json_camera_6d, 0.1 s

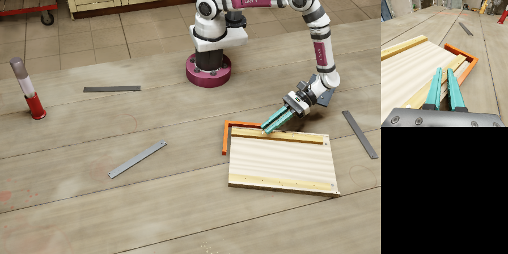R 240 3 1169, -78 62 3, -49 -64 59, 11. Camera 1668, 0 -67 -74
{"arm": {"position": [0.240, 0.003, 1.169], "rotation": [-0.383, -0.446, -0.809, -0.490, -0.645, 0.587], "gripper": 0.011}}

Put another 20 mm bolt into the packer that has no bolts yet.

{"arm": {"position": [0.245, -0.006, 1.165], "rotation": [-0.410, -0.465, -0.785, -0.474, -0.627, 0.619], "gripper": 0.011}}
